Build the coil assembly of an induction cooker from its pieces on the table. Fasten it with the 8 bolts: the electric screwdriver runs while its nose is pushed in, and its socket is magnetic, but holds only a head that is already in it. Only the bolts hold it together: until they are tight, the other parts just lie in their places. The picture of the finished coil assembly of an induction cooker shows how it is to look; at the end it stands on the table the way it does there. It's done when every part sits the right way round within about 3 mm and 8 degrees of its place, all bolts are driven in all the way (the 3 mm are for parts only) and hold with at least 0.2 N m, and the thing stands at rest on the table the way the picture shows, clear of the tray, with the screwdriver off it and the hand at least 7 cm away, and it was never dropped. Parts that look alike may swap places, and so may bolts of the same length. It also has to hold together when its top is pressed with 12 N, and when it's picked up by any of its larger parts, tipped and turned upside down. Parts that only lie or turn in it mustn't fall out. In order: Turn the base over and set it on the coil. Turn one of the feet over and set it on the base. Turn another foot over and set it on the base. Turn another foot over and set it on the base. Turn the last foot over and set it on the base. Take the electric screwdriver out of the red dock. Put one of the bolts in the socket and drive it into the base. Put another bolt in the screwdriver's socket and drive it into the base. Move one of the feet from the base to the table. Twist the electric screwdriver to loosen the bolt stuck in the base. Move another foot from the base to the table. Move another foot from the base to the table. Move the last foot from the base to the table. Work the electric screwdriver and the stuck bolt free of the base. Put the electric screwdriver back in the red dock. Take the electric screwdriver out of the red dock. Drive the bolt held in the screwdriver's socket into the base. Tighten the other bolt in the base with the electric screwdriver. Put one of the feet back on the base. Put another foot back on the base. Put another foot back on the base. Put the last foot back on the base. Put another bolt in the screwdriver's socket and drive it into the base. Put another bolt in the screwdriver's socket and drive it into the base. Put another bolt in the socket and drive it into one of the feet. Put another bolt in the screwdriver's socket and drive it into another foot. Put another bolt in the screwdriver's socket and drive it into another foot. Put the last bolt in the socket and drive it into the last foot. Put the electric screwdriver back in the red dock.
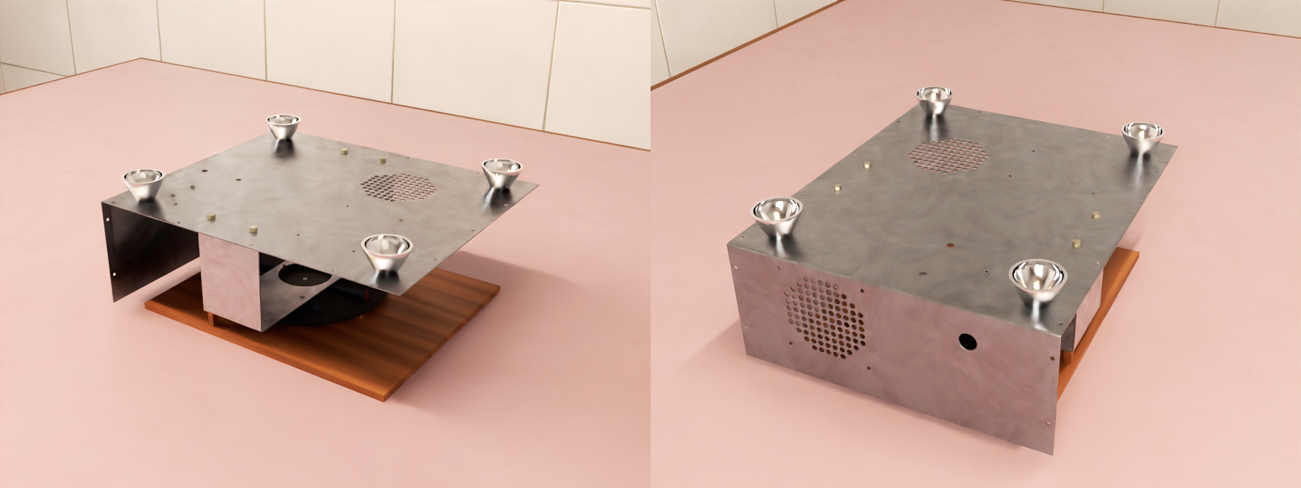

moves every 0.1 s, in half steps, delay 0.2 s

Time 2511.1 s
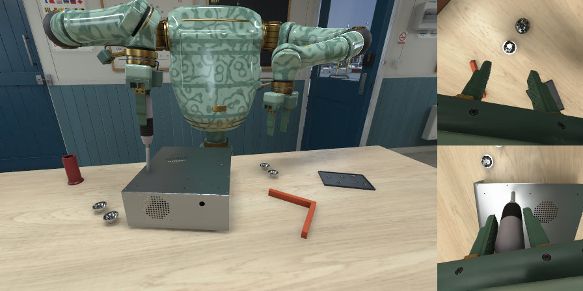C521 R455531372490600498483501599038e397475407 L548551411498600503580500559054e614482439

hold
hold
hold
hold
hold
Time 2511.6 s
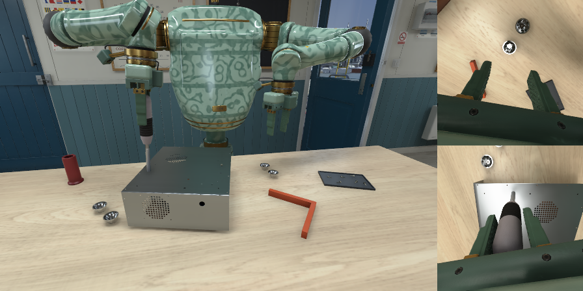C521 R455531372490600498483501599038e397475407 L548551411498600503580500559054e614482439

hold
hold
hold
hold
hold
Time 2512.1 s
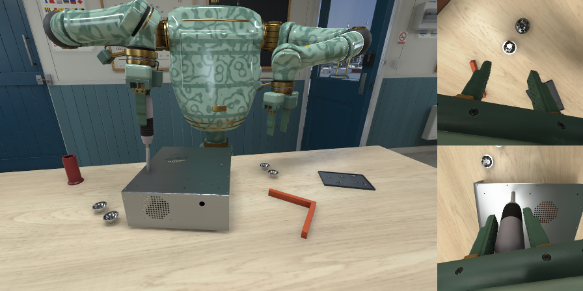C521 R455531372490600498483501599038e397475407 L548551411498600503580500559054e614482439

hold
hold
hold
hold
hold
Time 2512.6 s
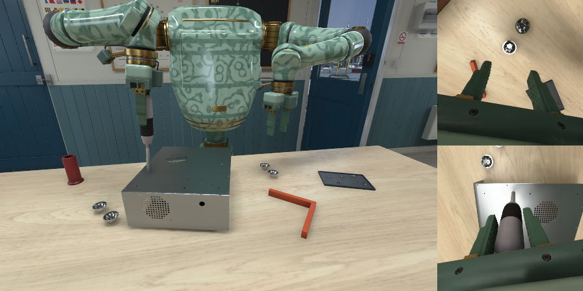C521 R455531372490600498483501599038e397475407 L548551411498600503580500559054e614482439

hold
hold
hold
hold
hold
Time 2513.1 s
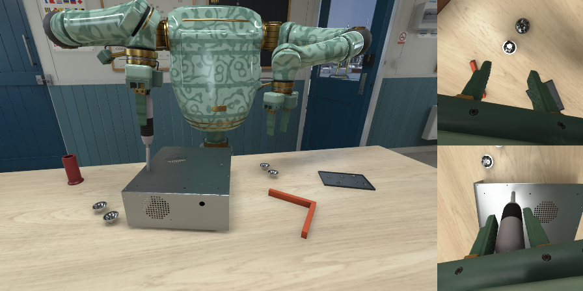C521 R455531372490600498483501599038e397475407 L548551411498600503580500559054e614482439

hold
hold
hold
hold
hold
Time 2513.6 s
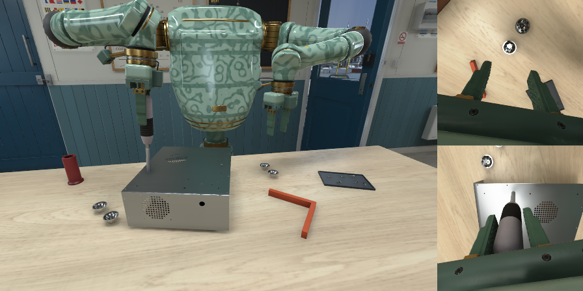C521 R455531372490600498483501599038e397475407 L548551411498600503580500559054e614482439

hold
hold
hold
hold
hold
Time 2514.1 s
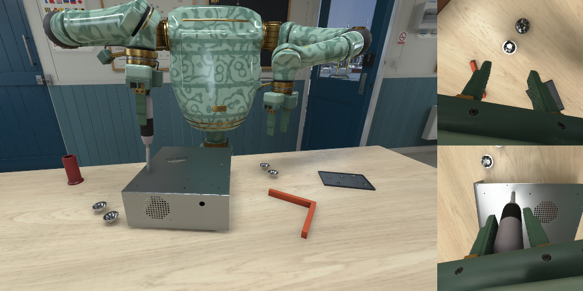C521 R455531372490600498483501599038e397475407 L548551411498600503580500559054e614482439

hold
hold
hold
hold
hold
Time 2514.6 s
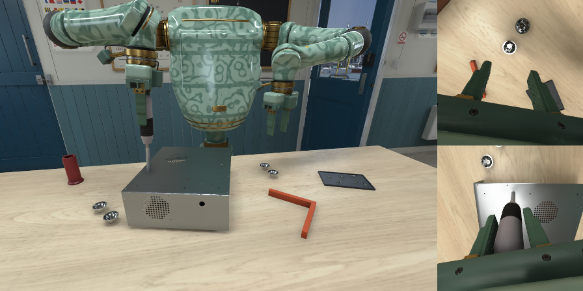C521 R455531372490600498483501599038e397475407 L548551411498600503580500559054e614482439

hold
hold
hold
hold
hold
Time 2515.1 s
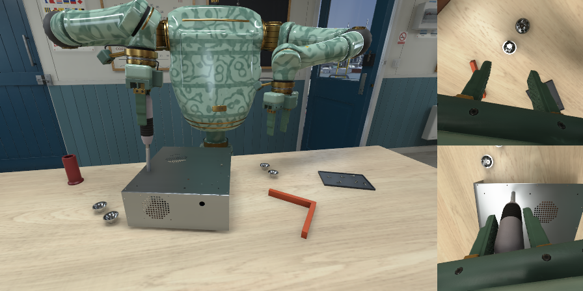C521 R455531372490600498483501599038e397475407 L548551411498600503580500559054e614482439

hold
hold
hold
hold
hold
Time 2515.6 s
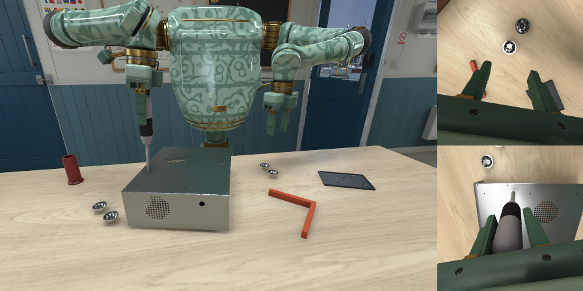C521 R455531372490600498483501599038e397475407 L548551411498600503580500559054e614482439

hold
hold
hold
hold
hold
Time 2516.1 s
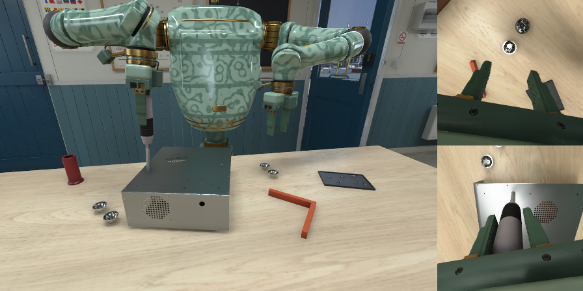C521 R455531372490600498483501599038e397475407 L548551411498600503580500559054e614482439

hold
hold
hold
hold
hold
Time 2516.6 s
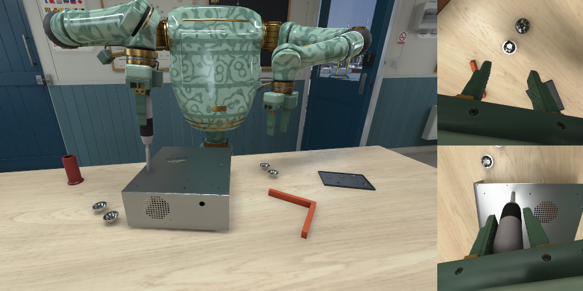C521 R455531372490600498483501599038e397475407 L548551411498600503580500559054e614482439

hold
hold
hold
hold
hold
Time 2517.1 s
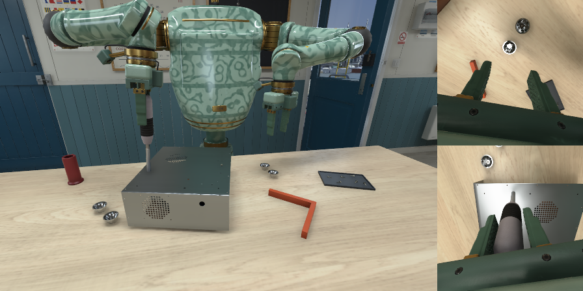C521 R455531372490600498483501599038e397475407 L548551411498600503580500559054e614482439

hold
hold
hold
hold
hold
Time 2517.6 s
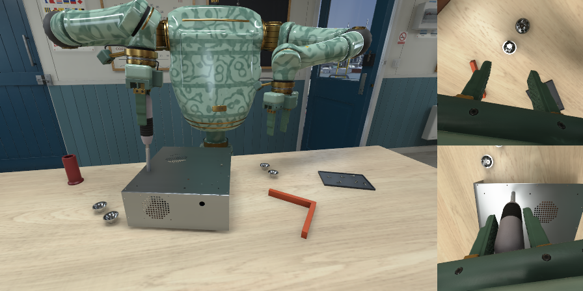C521 R455531372490600498483501599038e397475407 L548551411498600503580500559054e614482439

hold
hold
hold
hold
hold
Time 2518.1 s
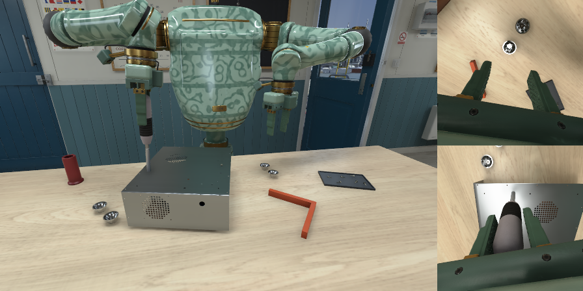C521 R455531372490600498483501599038e397475407 L548551411498600503580500559054e614482439

hold
hold
hold
hold
hold
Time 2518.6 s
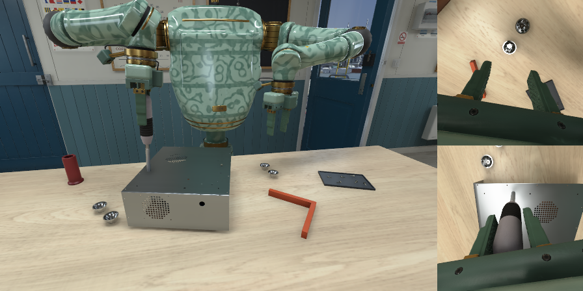C521 R455531372490600498483501599038e397475407 L548551411498600503580500559054e614482439

hold
hold
hold
hold
hold
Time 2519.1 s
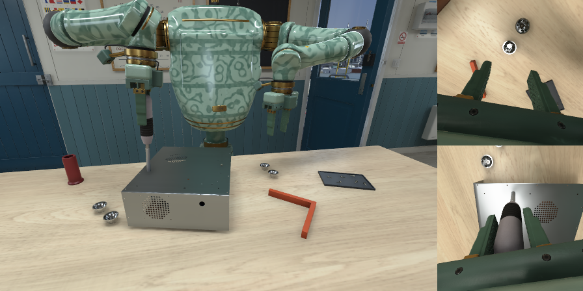C521 R455531372490600498483501599038e397475407 L548551411498600503580500559054e614482439

hold
hold
hold
hold
hold
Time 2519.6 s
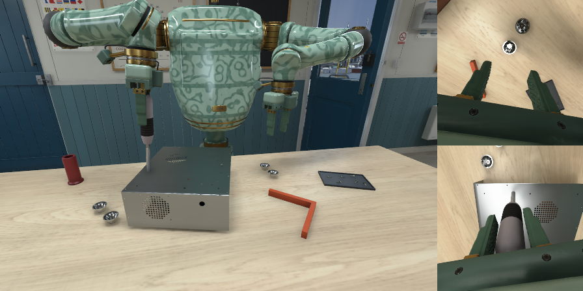C521 R455531372490600498483501599038e397475407 L548551411498600503580500559054e614482439

hold
hold
L500500500500500500460
L495500496500498500460
L488500491501496502464
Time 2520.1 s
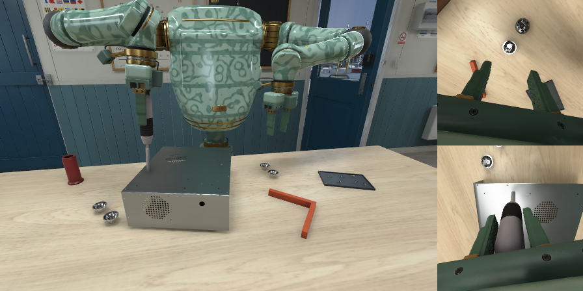C521 R455531372490600498483501599038e397475407 L548551411498600503580500559021e614482439

L473502479502490503500
L455506464502484503500
L440510450501478506500
L428510443502474508500
L422510440504472507500
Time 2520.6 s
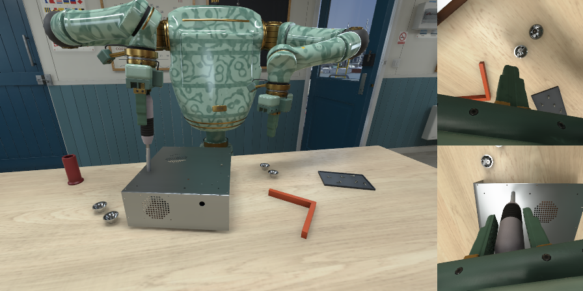C521 R455531372490600498483501599038e397475407 L539553403494600505573501569000e606484431

L417510435505470509500
L417510435503470510500
L418510437502470508500
L423510441504472507500
L428508443504474507500
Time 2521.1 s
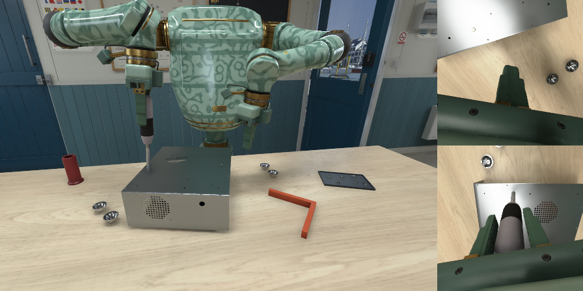C521 R455531372490600498483501599038e397475407 L515556383485599508549501587000e584487420

L443512455501478506500
L461520470500486504500
L481524484499492503500
L494526494
L500522500
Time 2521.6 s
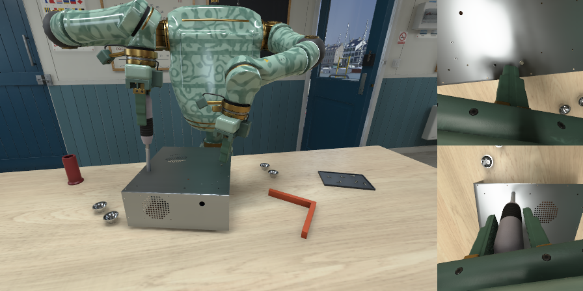C521 R455531372490600498483501599038e397475407 L503562374480598508535499594000e567491417

hold
hold
L500498500500500500500
hold
hold
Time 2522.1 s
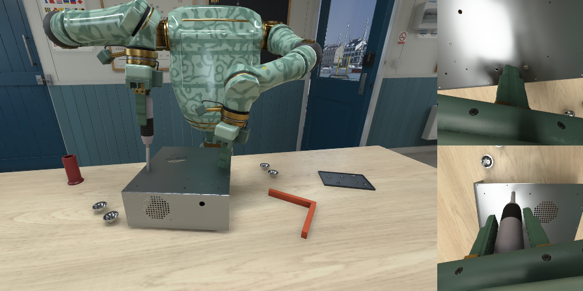C521 R455531372490600498483501599038e397475407 L503564374480598508535500594000e567493417

hold
hold
hold
hold
hold
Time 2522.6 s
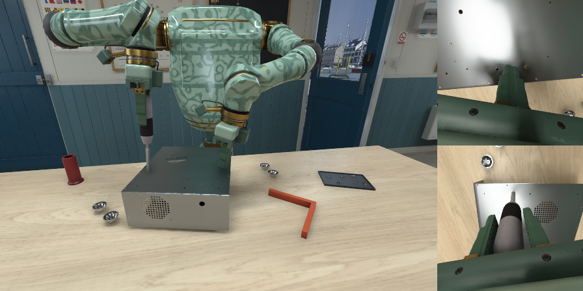C521 R455531372490600498483501599038e397475407 L503564374480598508535500594000e567493417

hold
hold
hold
hold
hold
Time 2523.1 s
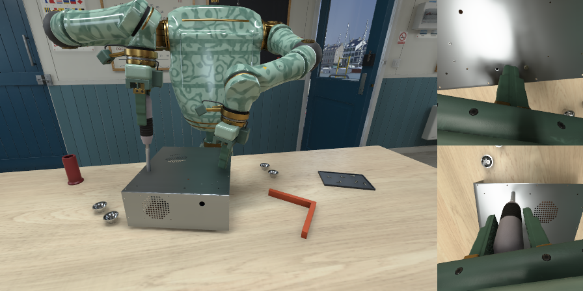C521 R455531372490600498483501599038e397475407 L503564374480598508535500594000e567493417

hold
hold
hold
hold
hold
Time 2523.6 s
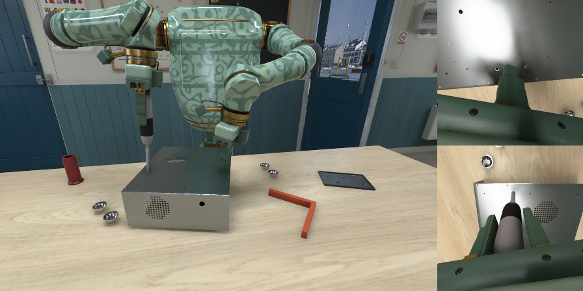C521 R455531372490600498483501599038e397475407 L503564374480598508535500594000e567493417

hold
hold
hold
hold
hold
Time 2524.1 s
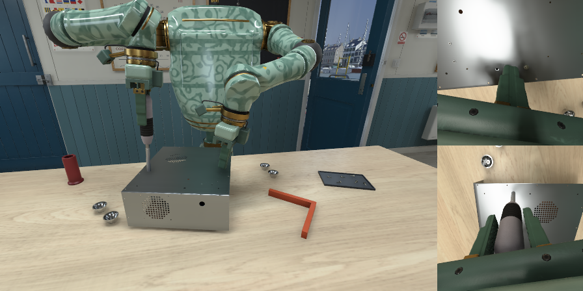C521 R455531372490600498483501599038e397475407 L503564374480598508535500594000e567493417

hold
hold
hold
hold
Le499482494
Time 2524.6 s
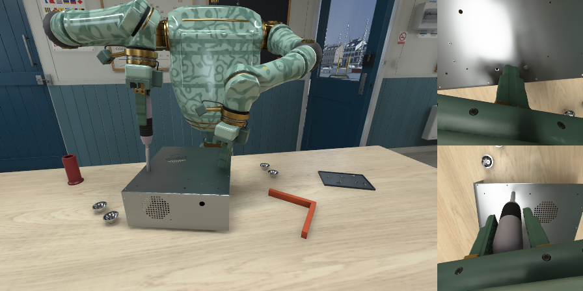C521 R455531372490600498483501599038e397475407 L503564374480598508535500594000e567493417

Le496462489
Le493454488
Le488452488
Le485454490
Le481456492
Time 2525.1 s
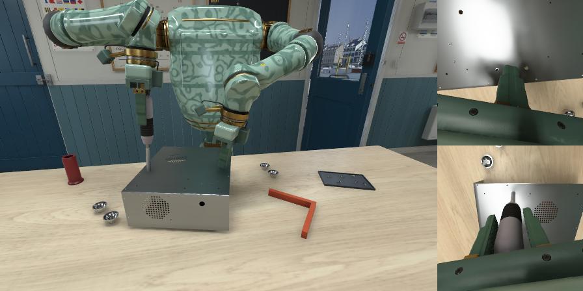C521 R455531372490600498483501599038e397475407 L503564374480598508535500594000e565484415

Le483462494
hold
hold
hold
hold
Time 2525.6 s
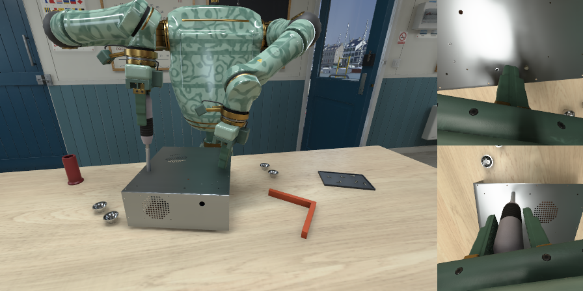C521 R455531372490600498483501599038e397475407 L503564374480598508535500594000e562477414

hold
hold
hold
hold
L500502500
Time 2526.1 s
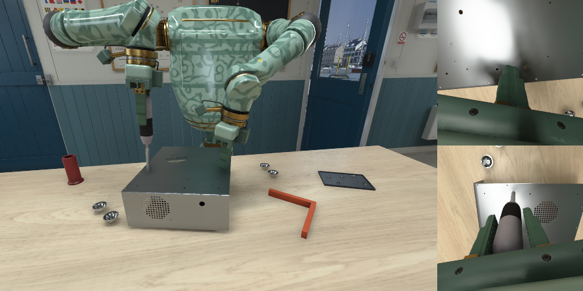C521 R455531372490600498483501599038e397475407 L503564374480598508535500594000e562477414

L500504500
L500506500
L500506500
L500504500
L500504500
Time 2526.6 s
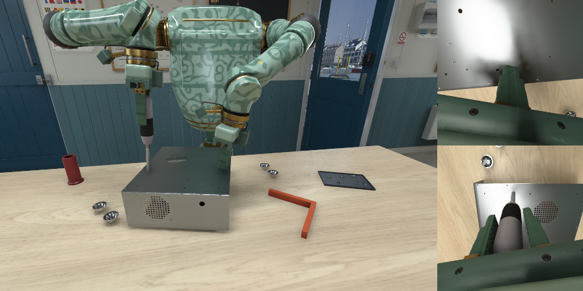C521 R455531372490600498483501599038e397475407 L503565374480598508535500594000e561478414

L501504502
L501506502
hold
L498508501
hold
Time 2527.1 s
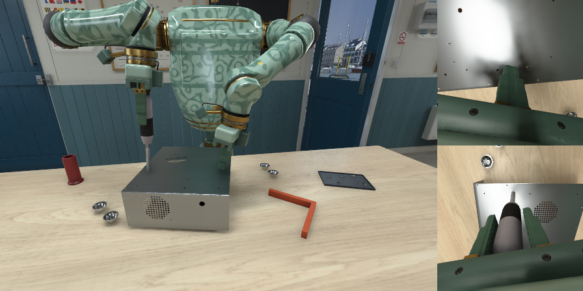C521 R455531372490600498483501599038e397475407 L503565374480598508535500594000e561478414

hold
hold
hold
hold
hold
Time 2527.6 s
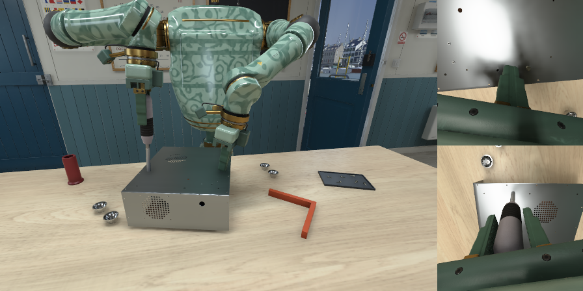C521 R455531372490600498483501599038e397475407 L503565374480598508535500594000e561478414

hold
hold
hold
hold
hold
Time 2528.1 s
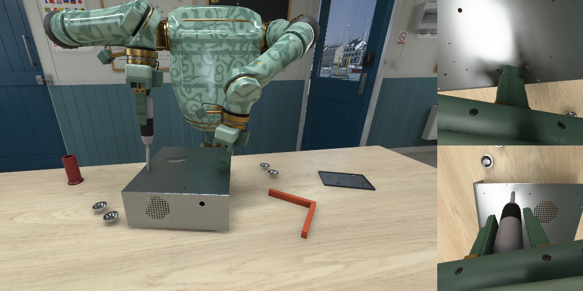C521 R455531372490600497483501599038e397475407 L503565374480598508535500594000e561478414

hold
hold
hold
hold
hold
